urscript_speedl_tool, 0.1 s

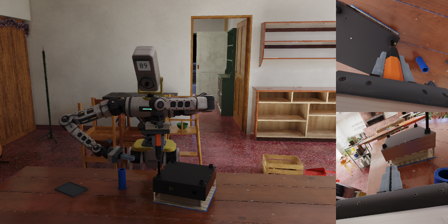R -200 570 1470, 96 14 -26, -28 12 -95, 2. L -47 437 1255, 1 100 0, -100 1 7, 27. Base. Camera 702, 0 21 98, 100 1 0

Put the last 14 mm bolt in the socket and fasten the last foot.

speedl(in_tool([0.007, -0.035, 0.074, 0.03, 0.33, -0.29]), a=5) # right
rq_move(255) # right
speedl(in_tool([0.000, 0.000, 0.000, 0.00, 0.00, 0.00]), a=5) # left
rq_move(238) # left
set_base([0.000, 0.000, 0.00])
